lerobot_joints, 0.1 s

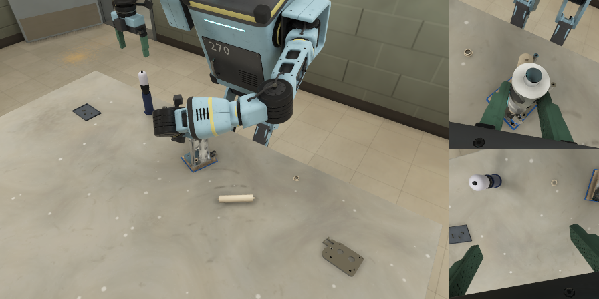R joints 1 138 34 127 -50 68 -128, 358 -243 361, 0 0 -100, 0 100 0, 110. L joints 101 18 -94 73 -55 97 -112, 421 58 166, -69 -18 -70, -25 97 -1, 34. Torso joints 451. Base. Camera 1040 637 853, -60 -43 -67, -58 81 0
{"right_j1.pos": 1.2, "right_j2.pos": 138.4, "right_j3.pos": 34.3, "right_j4.pos": 127.1, "right_j5.pos": -49.6, "right_j6.pos": 68.3, "right_j7.pos": -127.6, "right_grip.pos": 100, "left_j1.pos": 100.6, "left_j2.pos": 18.4, "left_j3.pos": -93.7, "left_j4.pos": 72.8, "left_j5.pos": -55.0, "left_j6.pos": 97.2, "left_j7.pos": -111.7, "left_grip.pos": 31, "t1.pos": 451.3, "forward.pos": 0.0, "left.pos": 0.0, "turn_left.pos": 0.0}

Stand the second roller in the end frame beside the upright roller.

{"right_j1.pos": 1.3, "right_j2.pos": 138.4, "right_j3.pos": 34.3, "right_j4.pos": 127.2, "right_j5.pos": -49.6, "right_j6.pos": 68.4, "right_j7.pos": -127.6, "right_grip.pos": 100, "left_j1.pos": 97.9, "left_j2.pos": 17.5, "left_j3.pos": -94.5, "left_j4.pos": 70.7, "left_j5.pos": -57.1, "left_j6.pos": 95.8, "left_j7.pos": -113.9, "left_grip.pos": 22, "t1.pos": 451.3, "forward.pos": 0.0, "left.pos": -0.1, "turn_left.pos": 0.0}
